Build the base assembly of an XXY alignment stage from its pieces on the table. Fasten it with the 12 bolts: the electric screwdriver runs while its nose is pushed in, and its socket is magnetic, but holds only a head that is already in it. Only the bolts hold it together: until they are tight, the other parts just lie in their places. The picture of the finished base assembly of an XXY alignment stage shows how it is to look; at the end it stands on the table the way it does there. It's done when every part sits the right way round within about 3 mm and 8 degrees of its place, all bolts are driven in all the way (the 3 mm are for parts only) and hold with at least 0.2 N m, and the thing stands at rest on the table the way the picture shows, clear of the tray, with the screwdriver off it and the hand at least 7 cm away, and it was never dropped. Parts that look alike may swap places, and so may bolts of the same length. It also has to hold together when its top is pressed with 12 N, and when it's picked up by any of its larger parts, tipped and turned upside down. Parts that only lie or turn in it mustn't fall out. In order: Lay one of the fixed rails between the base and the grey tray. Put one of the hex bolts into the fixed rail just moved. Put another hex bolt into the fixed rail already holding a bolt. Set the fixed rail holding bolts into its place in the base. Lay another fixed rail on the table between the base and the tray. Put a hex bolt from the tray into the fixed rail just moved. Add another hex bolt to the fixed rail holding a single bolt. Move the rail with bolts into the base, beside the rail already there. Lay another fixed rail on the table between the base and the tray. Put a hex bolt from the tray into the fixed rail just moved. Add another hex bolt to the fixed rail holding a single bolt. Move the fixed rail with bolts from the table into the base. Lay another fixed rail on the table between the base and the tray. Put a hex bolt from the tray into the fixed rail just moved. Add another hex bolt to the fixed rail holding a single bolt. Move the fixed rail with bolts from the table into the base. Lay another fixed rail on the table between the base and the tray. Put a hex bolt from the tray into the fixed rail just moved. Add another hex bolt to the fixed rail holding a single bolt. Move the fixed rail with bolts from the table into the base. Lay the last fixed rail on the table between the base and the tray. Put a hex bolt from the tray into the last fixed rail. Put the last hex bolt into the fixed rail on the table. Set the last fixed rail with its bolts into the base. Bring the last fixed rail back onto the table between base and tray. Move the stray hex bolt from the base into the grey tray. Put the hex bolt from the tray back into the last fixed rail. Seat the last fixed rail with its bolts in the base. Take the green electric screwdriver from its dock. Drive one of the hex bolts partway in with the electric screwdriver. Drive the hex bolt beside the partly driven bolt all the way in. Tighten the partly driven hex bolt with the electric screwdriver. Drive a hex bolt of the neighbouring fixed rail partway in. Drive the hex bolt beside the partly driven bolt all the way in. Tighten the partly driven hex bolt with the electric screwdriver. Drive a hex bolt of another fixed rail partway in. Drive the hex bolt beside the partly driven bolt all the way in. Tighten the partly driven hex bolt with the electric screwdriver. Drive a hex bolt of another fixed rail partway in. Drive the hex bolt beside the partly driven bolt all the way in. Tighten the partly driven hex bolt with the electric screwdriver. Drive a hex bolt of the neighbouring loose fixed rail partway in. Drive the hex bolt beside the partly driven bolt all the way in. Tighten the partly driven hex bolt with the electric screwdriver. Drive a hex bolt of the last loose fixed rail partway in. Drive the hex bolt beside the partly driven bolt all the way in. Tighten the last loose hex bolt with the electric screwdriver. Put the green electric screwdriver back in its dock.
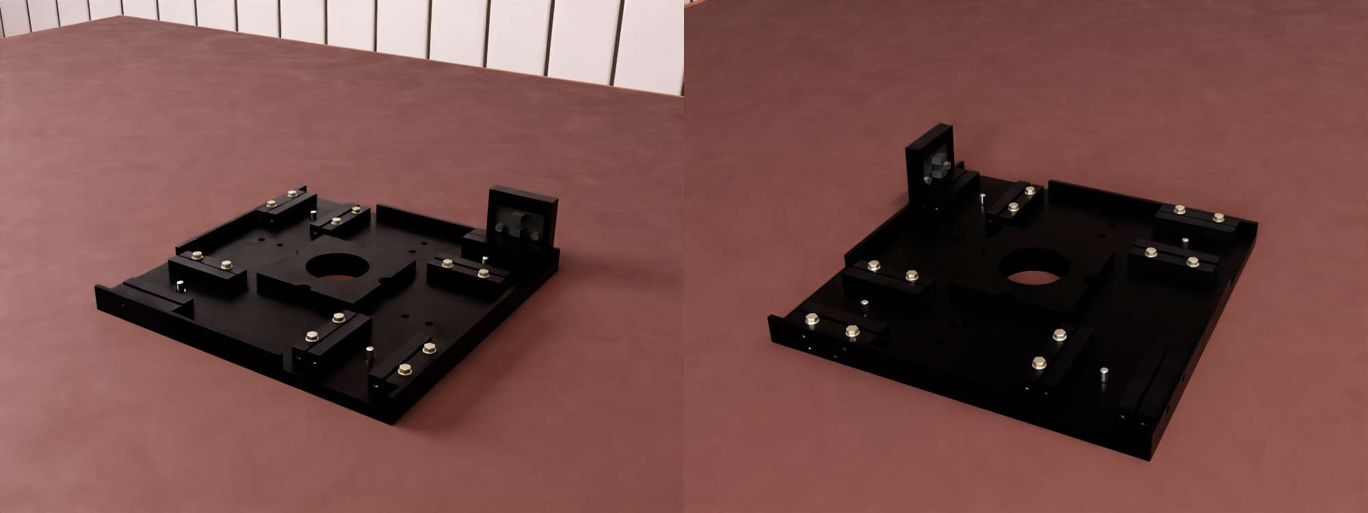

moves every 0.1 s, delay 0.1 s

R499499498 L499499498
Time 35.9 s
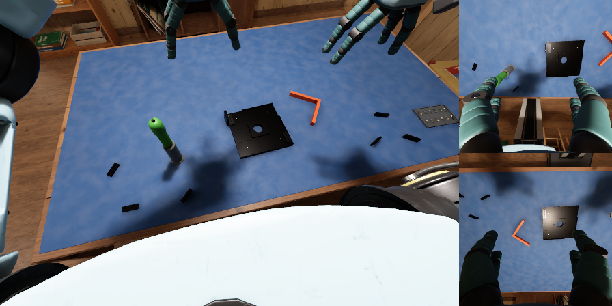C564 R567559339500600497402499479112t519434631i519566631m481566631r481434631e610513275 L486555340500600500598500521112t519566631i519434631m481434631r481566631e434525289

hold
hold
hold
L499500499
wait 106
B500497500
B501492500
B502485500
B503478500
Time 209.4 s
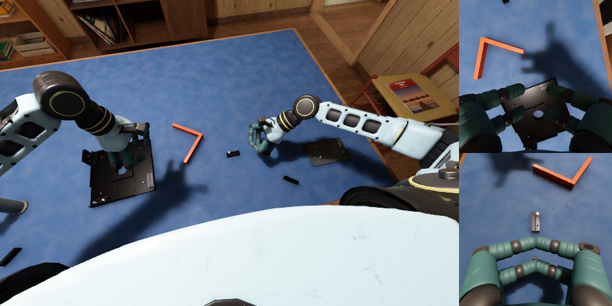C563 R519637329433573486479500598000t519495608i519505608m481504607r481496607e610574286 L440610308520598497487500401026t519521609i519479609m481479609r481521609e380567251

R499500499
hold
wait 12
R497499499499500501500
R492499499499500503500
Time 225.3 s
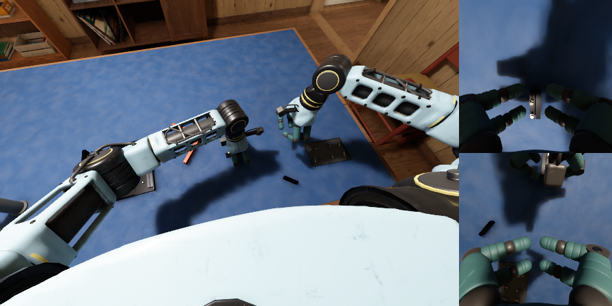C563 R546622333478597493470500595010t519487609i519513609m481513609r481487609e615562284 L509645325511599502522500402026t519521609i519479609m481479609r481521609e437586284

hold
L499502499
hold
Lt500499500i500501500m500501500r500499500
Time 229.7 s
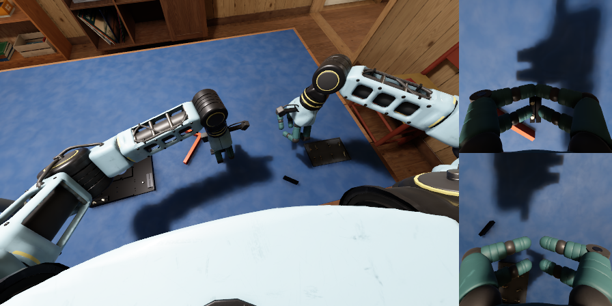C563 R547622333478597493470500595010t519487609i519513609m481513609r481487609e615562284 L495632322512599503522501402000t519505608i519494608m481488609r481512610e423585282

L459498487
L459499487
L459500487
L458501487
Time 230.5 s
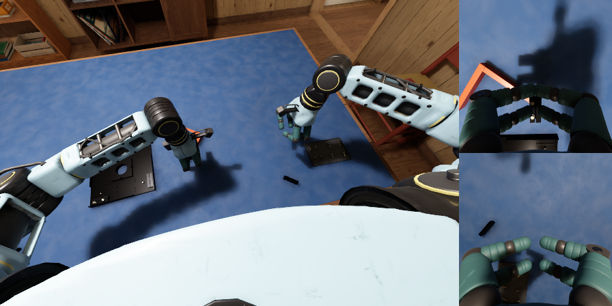C563 R547622333478597493470500595010t519487609i519513609m481513609r481487609e616562284 L468631314512599503523500403000t519505608i519494608m481488609r481512610e399582268

L461499489500499501500
L463500489
L464501488
L465501487
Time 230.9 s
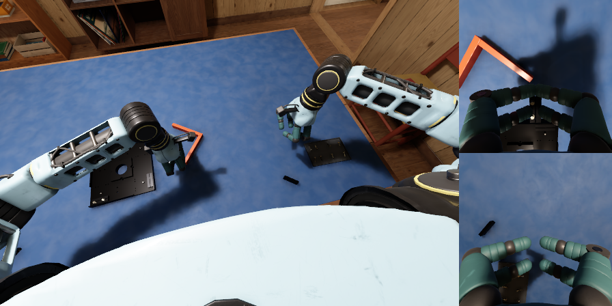C563 R547622333478597493470500595010t519487609i519513609m481513609r481487609e616562284 L457631311511599503523501403000t519505608i519494608m481488609r481512610e391580261

L465500488
L465500489499499500500e480484476
L466500489
L466500490
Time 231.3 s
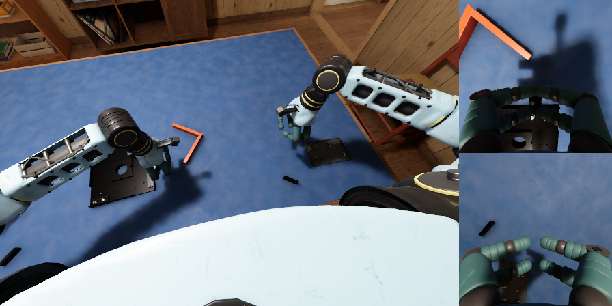C563 R547622333478597493470500595010t519487609i519513609m481513609r481487609e616562284 L447632308511599503524500403000t519505608i519494608m481488609r481512610e386577255

L467499489
L467499490
L467499490
L467499490
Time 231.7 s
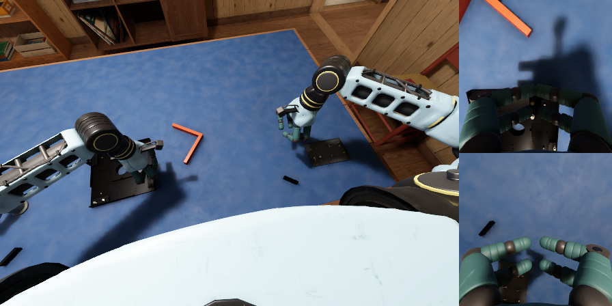C563 R547622333478597493470500595010t519487609i519513609m481513609r481487609e616562284 L436632305512599503524500403000t519505608i519494608m481488609r481512610e379571246

L468499490
L468498490
L468499491500499500500
L468499491
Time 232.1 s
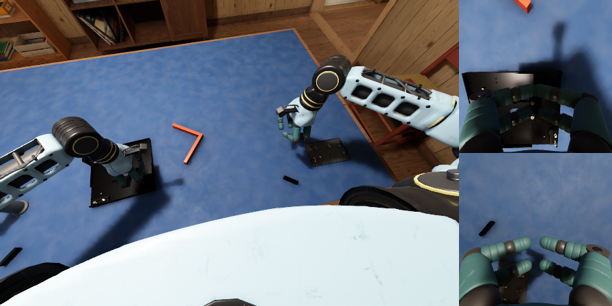C563 R547622333478597493470500595010t519487609i519513609m481513609r481487609e616562284 L426632303512599503524500403000t519505608i519494608m481488609r481512610e376566239

L469500491
L469500491
L469501490
L468502489
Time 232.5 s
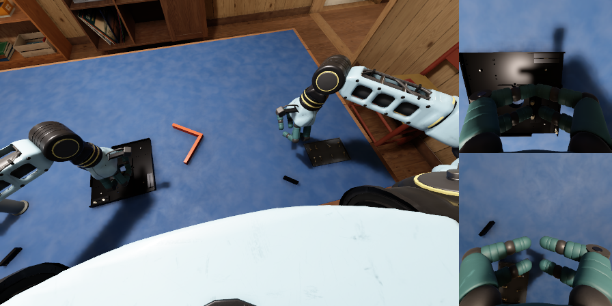C563 R547622333478597493470500595010t519487609i519513609m481513609r481487609e616562285 L416632300512599503525500403000t519505608i519494608m481488609r481512610e374561233

L469503490
L470503491500499501500
L472504492
L474505492
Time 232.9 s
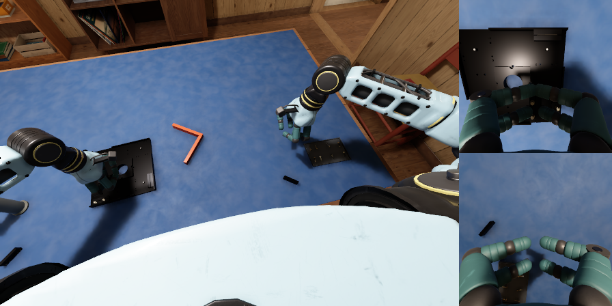C563 R547622333478597493470500595010t519487609i519513609m481513609r481487609e616562285 L408633298512599503525500403000t519505608i519494608m481488609r481512610e374557229

L477505493
L480505494
L485504495
L489503496
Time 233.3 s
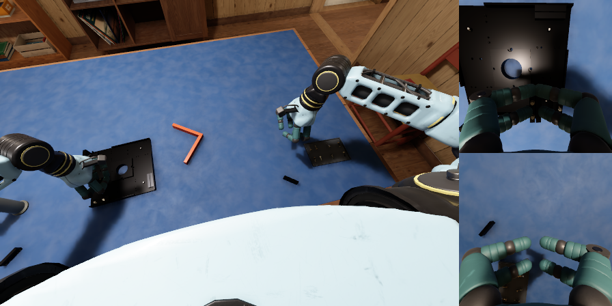C563 R547622333478597493470500595010t519487609i519513609m481513609r481487609e616562285 L400635296511599503526500403000t519505608i519494608m481488609r481512610e373554225

L493502497
hold
hold
hold
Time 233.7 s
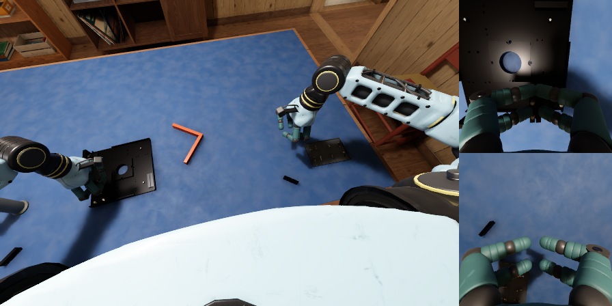C563 R547622333478597493470500595010t519487609i519513609m481513609r481487609e616562285 L398636296511599503526500403000t519505608i519494608m481488609r481512610e373554225

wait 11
L500501499t500496497i500507495m500510493r500489492
L500503499t500497498i500506496m500509494r500490494
L500507499i500505497m500508495r500492494
L500510499t500498498i500504497m500507495r500492495
L500513499t500498498m500506496r500493495
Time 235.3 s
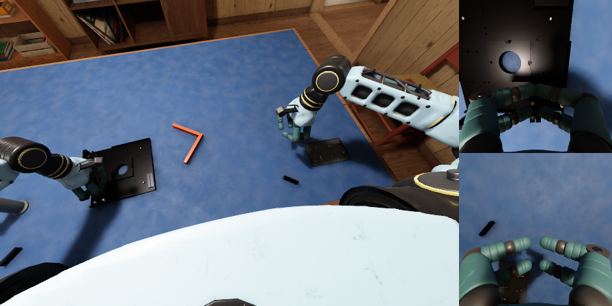C563 R547622333478597493470500595010t519487609i519513609m481513609r481487609e616562285 L398637296511599503526500403000t519505608i519494608m481488609r481512610e373555225

L499515499i500503497
L500514499t500498499i500503498r500494496
L500512500501500500500m500505497
L500509500i500503498
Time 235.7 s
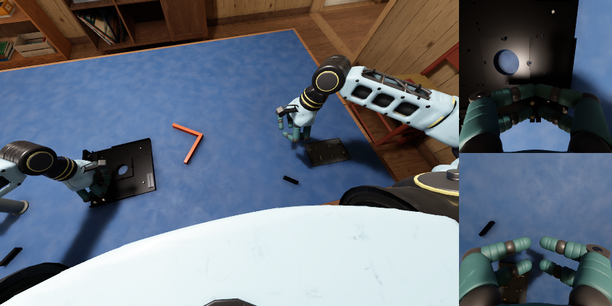C563 R547622333478597493470500595010t519487609i519513609m481513609r481487609e616562285 L398641296511599503526500403000t519506608i519494608m481488609r481512610e373557226

L500506499
L500504499t500498499
L501504499r500495496
L500504500
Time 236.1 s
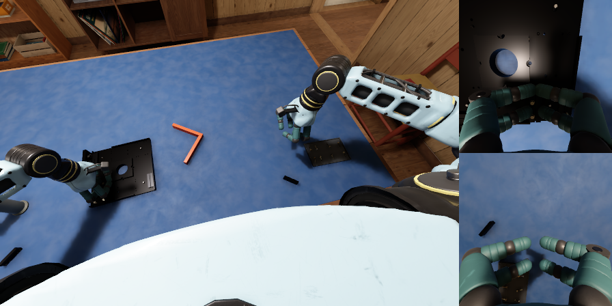C563 R547622333478597493470500595010t519487609i519513609m481513609r481487609e616562285 L398644296511599503526500403000t519505608i519494608m481488610r481511610e374557226

L500504500
hold
L500502499
hold
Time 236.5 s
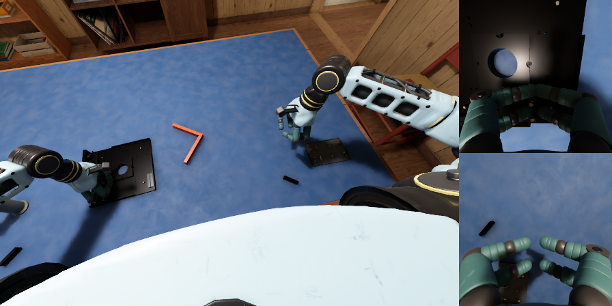C563 R547622333478597493470500595010t519487609i519513609m481513609r481487609e616562285 L398645296511599503526500403000t519505608i519495607m481488609r481512610e374558227

hold
hold
Li500502499r500494497
hold
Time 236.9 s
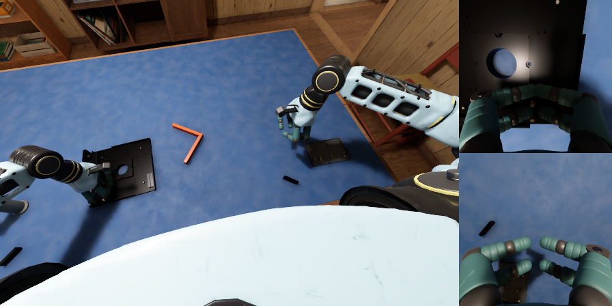C563 R547622333478597493470500595010t519487609i519513609m481513609r481487609e616562285 L398645296511599503526500403000t519505608i519495607m481489609r481511609e374558227

L500500499
hold
Lt500499499i500501499r500495497
Lt500504500i500496500m500500498r500499498
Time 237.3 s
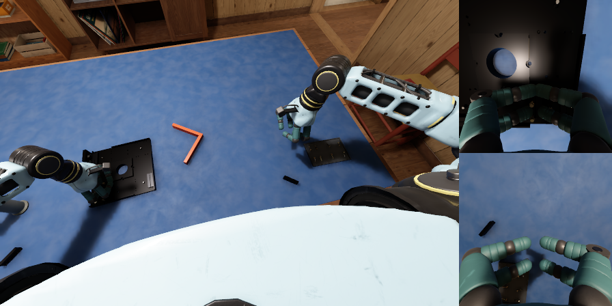C563 R547622333478597493470500595010t519487609i519513609m481513609r481487609e616562285 L398645296511599503526500403000t519505608i519495607m481489609r481511609e374558227

Lt500510501i500490501m500496499r500504499
Lt500512501i500488502m500493500r500507500
hold
Li500494501
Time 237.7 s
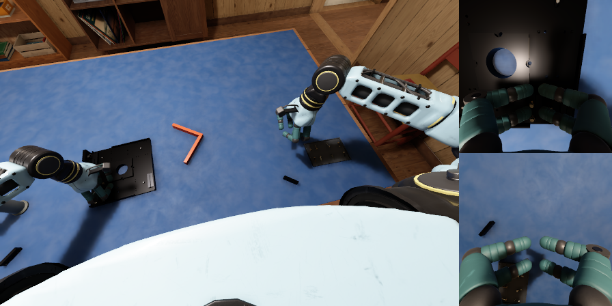C563 R547622333478597493470500595010t519487609i519513609m481513609r481487609e616562285 L398645296511599503526500403013t519515609i519486609m481485609r481515609e374558227

hold
hold
hold
hold
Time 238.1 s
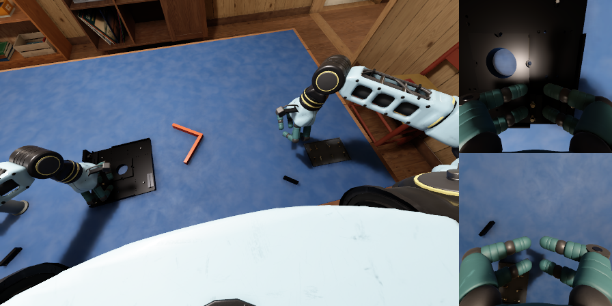C563 R547622333478597493470500595010t519487609i519513609m481513609r481487609e616562285 L398645296511599503526500403020t519518609i519482609m481482609r481518609e374558227

hold
hold
L500499499
L500498499
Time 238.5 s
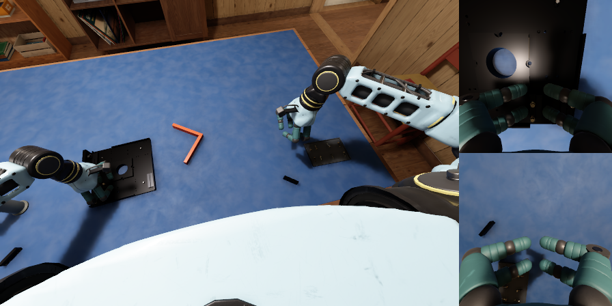C563 R547622333478597493470500595010t519487609i519513609m481513609r481487609e616562285 L398645296511599503526500403020t519518609i519482609m481482609r481518609e374558227

L501496499
L501494499
L501491499t500503500i500497500m500497500r500503500
L501486499
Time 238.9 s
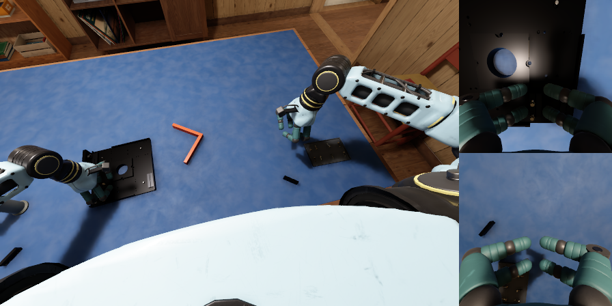C563 R547622333478597493470500595010t519487609i519513609m481513609r481487609e616562285 L398644296511599503526500403020t519518609i519482609m481482609r481518609e374557226

L501481499t500503500
L500476499
L500476499
L500480499
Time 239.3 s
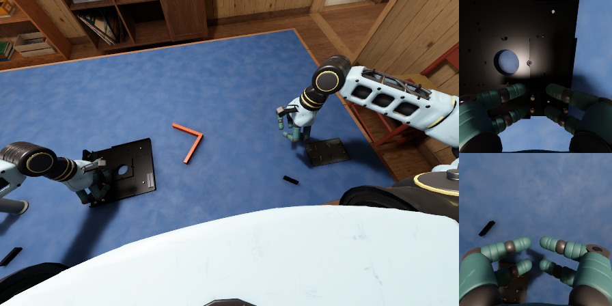C563 R547622333478597493470500595010t519487609i519513609m481513609r481487609e616562285 L398639296511599504526501403026t519521609i519479609m481479609r481521609e373555225

L500485499
hold
hold
hold
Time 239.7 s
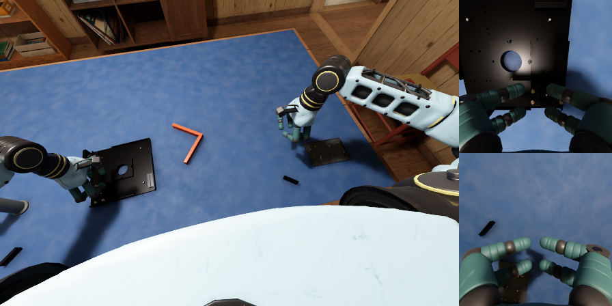C563 R547622333478597493470500595010t519487609i519513609m481513609r481487609e616562285 L398634295511599503526500403026t519521609i519479609m481479609r481521609e373553224

hold
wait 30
L503498500
L508495501500502499500
L516490504500504499500
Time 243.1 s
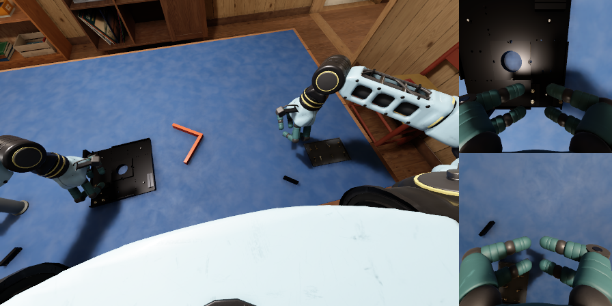C563 R547622333478597493470500595010t519487609i519513609m481513609r481487609e616562285 L399634296511599503526500403026t519521609i519479609m481479609r481521609e373553224

L525485507500507498500
L536479510500510498500
L544475513501512497500
L551471514501514497500
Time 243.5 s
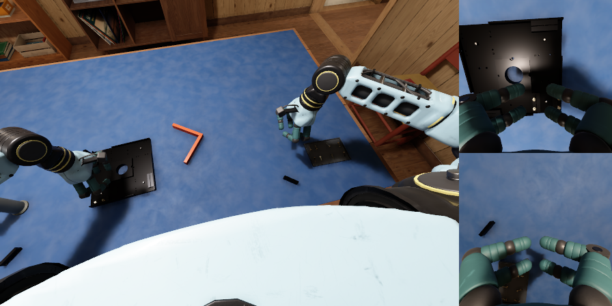C563 R547622333478597493470500595010t519487609i519513609m481513609r481487609e616562285 L406629298513599502519500402026t519521609i519479609m481479609r481521609e373554226

L553470514501515497500e504516530
L555468515500515497500
L556468516500515496500
L553470515500514497500
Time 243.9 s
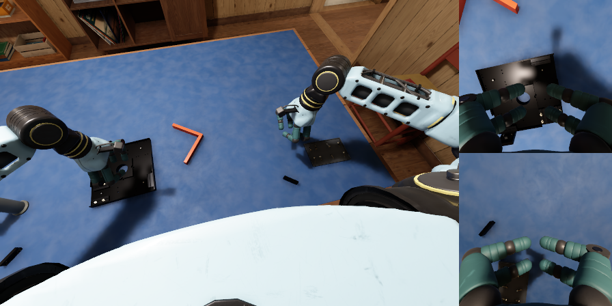C563 R547623333478597493470500595010t519487609i519513609m481513609r481487609e616562285 L425619303517599500501500400026t519521609i519479609m481479609r481521609e375561238

L547473513500513497500
L538478510500511497500
L527483506500508498500
L517489503
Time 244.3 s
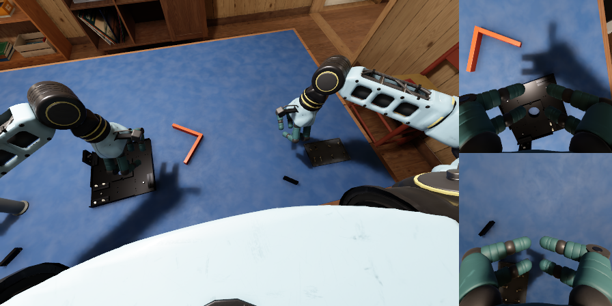C563 R547623333478597493470500595010t519487609i519513609m481513609r481487609e616562284 L438612306519598498489500401026t519521609i519479609m481479609r481521609e378566248

hold
hold
hold
hold
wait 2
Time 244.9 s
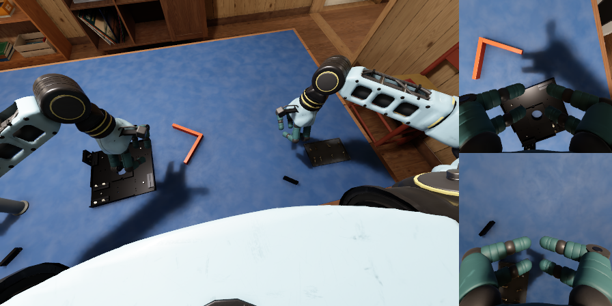C563 R547623333478597493470500595010t519487609i519513609m481513609r481487609e616562284 L440610307520598497487500401026t519521609i519479609m481479609r481521609e379566250

B495500500
B482500500
B466500500
B455499500
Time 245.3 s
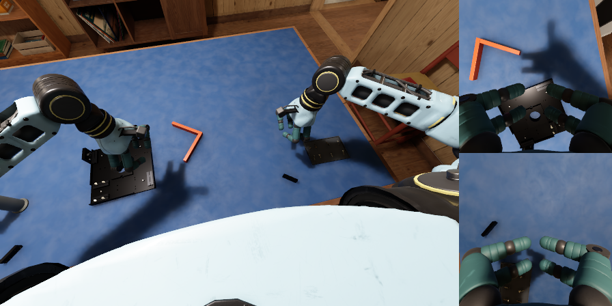C564 R548623328478597493470501595010t519487609i519513609m481513609r481487609e617562278 L441611302520598497487499401026t519521609i519479609m481479609r481521609e380566244

B454499500
B462500500
B478500500
L498503507
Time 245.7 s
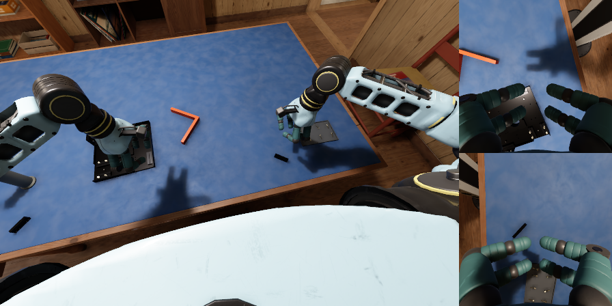C563 R546623330478597494470499595010t519487609i519513609m481513609r481487609e615564283 L439611303520598498488501401026t519521609i519479609m481479609r481521609e379568248

hold
hold
hold
hold
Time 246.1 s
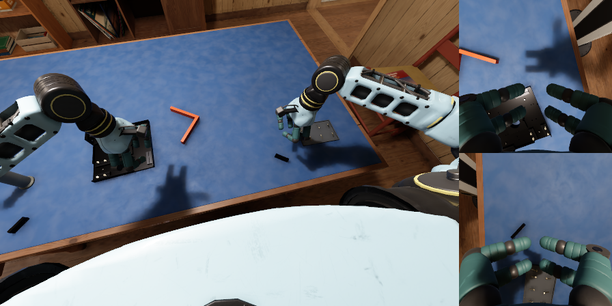C564 R545626330478597492469500595010t519487609i519513609m481513609r481487609e615565282 L439613303520598497488500401026t519521609i519479609m481479609r481521609e379569245

hold
hold
hold
hold
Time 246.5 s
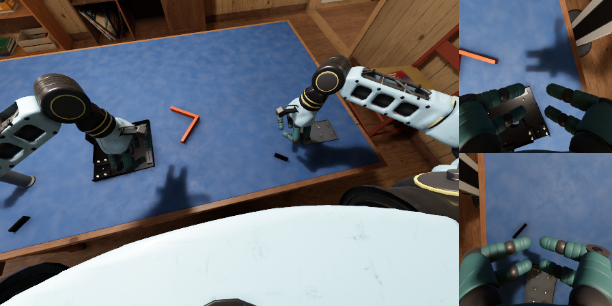C564 R545625331478597493469500595010t519487609i519513609m481513609r481487609e615565283 L439613304520598498488500401026t519521609i519479609m481479609r481521609e379569246

hold
hold
hold
hold
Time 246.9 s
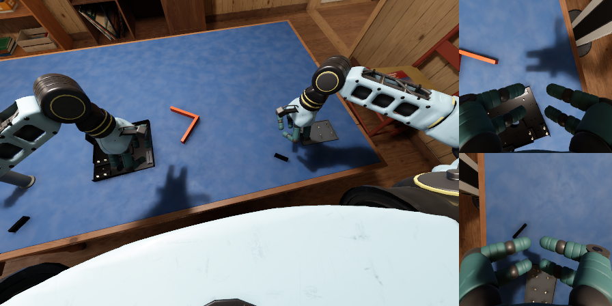C564 R545625331478597493469500595010t519487609i519513609m481513609r481487609e615565283 L439613303520598498488500401026t519521609i519479609m481479609r481521609e379569246

hold
R501500499500501500500t500492500i500508500m500508500r500492500
R503502500500504500500
R507506501500509499500
R513512502501516498500
R520517503501523497500
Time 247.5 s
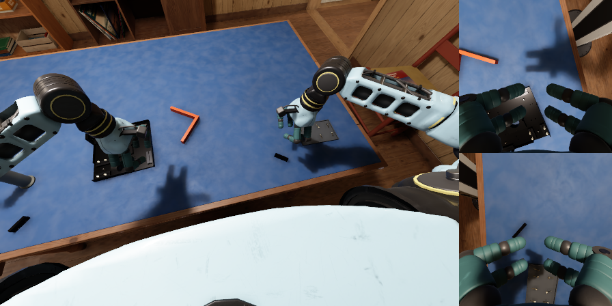C564 R546626331478597493472500596024t519480609i519520610m481520609r481480610e615565283 L439613303520598498488500401026t519521609i519479609m481479609r481521609e379569246

R528523505501530496500
R533526506500535496500
R534529507500538496500
R532530507500536496500
